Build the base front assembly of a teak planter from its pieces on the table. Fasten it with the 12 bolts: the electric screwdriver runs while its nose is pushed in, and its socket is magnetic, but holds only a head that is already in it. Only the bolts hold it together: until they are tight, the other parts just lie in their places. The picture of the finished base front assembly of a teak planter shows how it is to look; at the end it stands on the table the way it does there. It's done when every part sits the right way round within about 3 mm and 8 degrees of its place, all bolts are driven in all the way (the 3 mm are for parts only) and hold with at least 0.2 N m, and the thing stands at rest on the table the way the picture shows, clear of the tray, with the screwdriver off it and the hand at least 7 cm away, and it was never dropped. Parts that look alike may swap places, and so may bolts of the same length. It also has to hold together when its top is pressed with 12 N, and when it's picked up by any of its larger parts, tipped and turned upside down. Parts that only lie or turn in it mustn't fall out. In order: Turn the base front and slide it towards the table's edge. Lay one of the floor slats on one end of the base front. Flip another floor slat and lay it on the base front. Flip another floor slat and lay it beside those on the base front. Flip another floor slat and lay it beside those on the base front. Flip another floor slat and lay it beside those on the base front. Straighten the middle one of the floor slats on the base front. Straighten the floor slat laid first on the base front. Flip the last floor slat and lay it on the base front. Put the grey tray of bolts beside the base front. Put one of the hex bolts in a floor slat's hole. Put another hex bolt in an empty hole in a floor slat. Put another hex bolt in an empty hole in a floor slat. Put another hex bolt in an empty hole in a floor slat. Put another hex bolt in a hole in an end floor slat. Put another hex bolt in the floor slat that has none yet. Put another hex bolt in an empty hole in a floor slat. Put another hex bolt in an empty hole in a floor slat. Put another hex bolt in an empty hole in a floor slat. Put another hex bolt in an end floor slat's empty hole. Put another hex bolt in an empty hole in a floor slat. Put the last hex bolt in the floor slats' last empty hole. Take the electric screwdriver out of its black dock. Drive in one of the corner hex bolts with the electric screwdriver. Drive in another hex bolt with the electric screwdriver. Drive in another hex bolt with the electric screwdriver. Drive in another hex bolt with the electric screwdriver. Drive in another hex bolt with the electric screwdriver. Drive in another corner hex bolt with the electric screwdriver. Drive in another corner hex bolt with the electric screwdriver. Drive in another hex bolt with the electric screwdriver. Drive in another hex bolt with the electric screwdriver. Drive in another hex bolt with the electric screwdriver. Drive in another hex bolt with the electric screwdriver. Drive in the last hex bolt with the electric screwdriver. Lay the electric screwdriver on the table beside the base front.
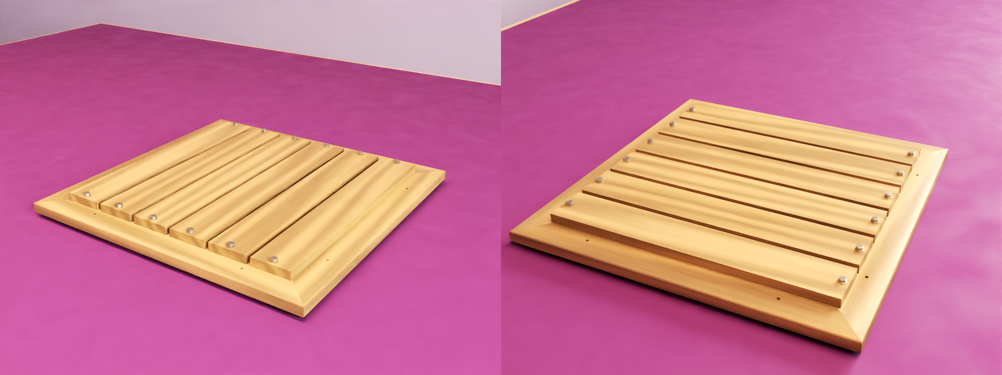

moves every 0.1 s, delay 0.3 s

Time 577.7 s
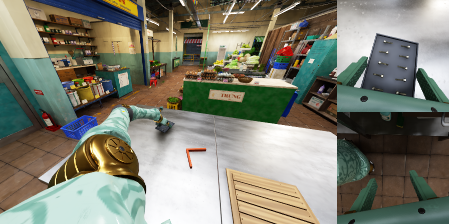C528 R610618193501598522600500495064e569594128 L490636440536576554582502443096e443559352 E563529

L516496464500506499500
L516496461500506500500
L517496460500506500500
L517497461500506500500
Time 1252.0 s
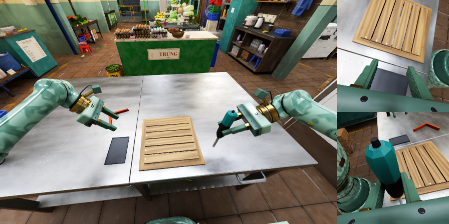C544 R543586314413549494494501600032e629564255 L441597327560579510525493403029e376571258 E494545

R473501514 L508512503478470492500
R473503514 L508511503478471492500
R472504515 L508511502478472491500
R471503517 L509512503477472491500
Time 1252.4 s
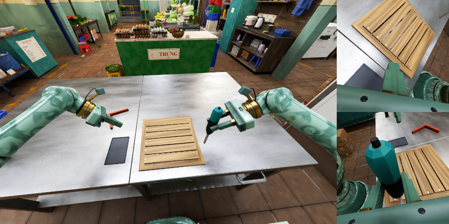C544 R532587320413549494493501600032e621573264 L444603328564575512558462428000e377573257 E494545

R471501517 L509513503476472491500
R472501516 L509513504476472490500
R473502515 L509513503476473490500
R473502515 L509511503475474490500
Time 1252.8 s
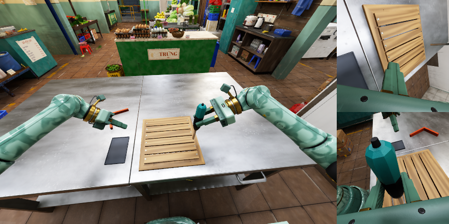C544 R520589326413549493493502600031e611579274 L447608329568571515572436474000e377575256 E494545

R472502514 L509511503474474490500
R472501513 L508512503474475490500
R472502514 L508512502475476490500
R471502515 L507510503476477490500
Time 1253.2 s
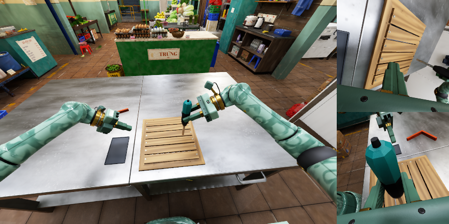C544 R508590333413549493493501600032e601582282 L450614330572567517561426528000e378577256 E494545

R471502516 L507510503476478489500
R473502517 L507510503474478489500
R474502517 L508511502473478489500
R474501515 L508512502472478488500
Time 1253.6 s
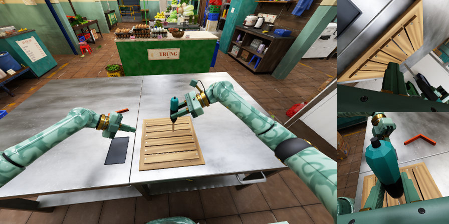C544 R496592339413549493493502600032e589583289 L454620331576562519533437570000e380579256 E494545

R473502514 L508514502472478488500
R472502515 L508512503472479488500
R471502515 L508513502476482490500
R471501515 L506516502482486492500
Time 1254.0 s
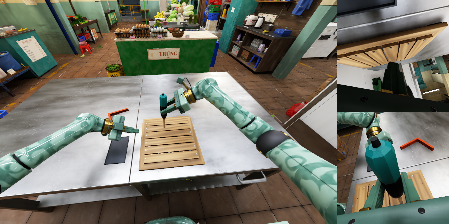C544 R484593346413549493493502600031e578583295 L458625332581556520497469595000e382581257 E494545

R473501515501501501500 L504517500489491495500
R474503516 L502517500495496498500
R475503516 L500513500499499500500
R475502514 L500509499
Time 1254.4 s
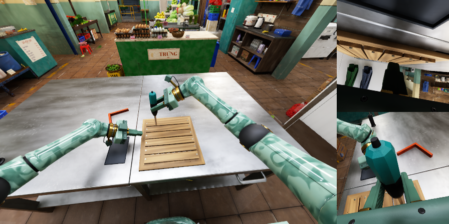C544 R472595352413549493493501600032e564580299 L461631332583551522475499597000e385584257 E494545

R481501510 L500505499
R488500506 L500502499
R495500503 L501501499
hold
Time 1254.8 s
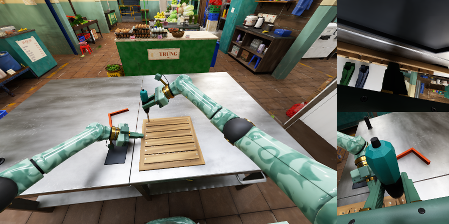C544 R462596358413549494493501600032e551576302 L461636332583551522474500597000e387586257 E494545

L500501499
hold
hold
hold
hold
